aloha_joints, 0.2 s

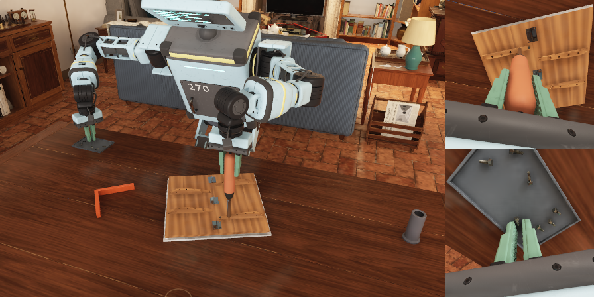R joints 86 94 -80 124 -103 72 -28, 330 -466 17, -3 -4 -100, 88 -48 0, 10. L joints 126 36 -89 72 -87 96 36, 621 263 194, 0 0 -100, 0 -100 0, 32. Torso joints 369. Base. Camera 1484 552 784, -82 -29 -50, -34 94 1
[2.191, 0.620, -1.546, 1.250, -1.519, 1.672, 0.634, 0.29, 1.501, 1.639, -1.396, 2.162, -1.804, 1.259, -0.493, 0.09, 0.369, 0.000, 0.000, 0.000]

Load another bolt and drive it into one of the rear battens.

[2.182, 0.619, -1.549, 1.244, -1.520, 1.663, 0.627, 0.00, 1.497, 1.635, -1.398, 2.157, -1.808, 1.255, -0.493, 0.09, 0.368, 0.000, 0.000, 0.000]
